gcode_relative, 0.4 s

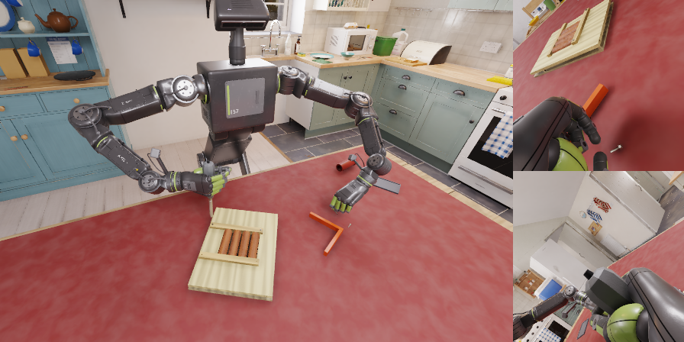R 357 -179 246, -26 97 2, 96 26 5, 0, tips 15 51 122, 16 60 124, 6 43 78, -10 38 74, -22 35 71. L 494 228 26, 0 -1 -100, 0 100 -1, 3, tips 17 -34 107, 18 -60 108, 6 -44 74, -10 -40 66, -21 -39 59. Base. Camera 946 -368 681, -72 37 -58, 43 90 3

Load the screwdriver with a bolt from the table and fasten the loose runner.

T1 G91 G1 X0.0 Y0.0 Z0.0 A0.0 B0.0 C0.0 S0.4
T2 G91 G1 X-0.1 Y0.4 Z-1.9 A0.3 B0.0 C0.0 S2.2
